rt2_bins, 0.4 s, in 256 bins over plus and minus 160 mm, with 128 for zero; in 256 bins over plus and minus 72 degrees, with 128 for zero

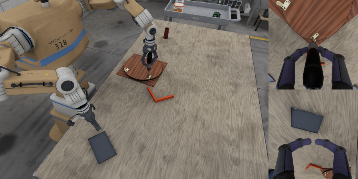R 432 -330 122, 15 10 -98, -89 45 -9, 9, tips 0 -13 130, 0 12 130. L 525 199 146, 4 -1 -100, 71 71 2, 23, tips 0 20 145, 0 -20 146. Base. Camera 762 -677 824, -25 65 -71, 93 37 1

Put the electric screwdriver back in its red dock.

0 128 128 128 128 128 128 237 128 128 128 128 128 128 129 128 137 128 128 128 238 128 128 128 128 128 128 128 128 128
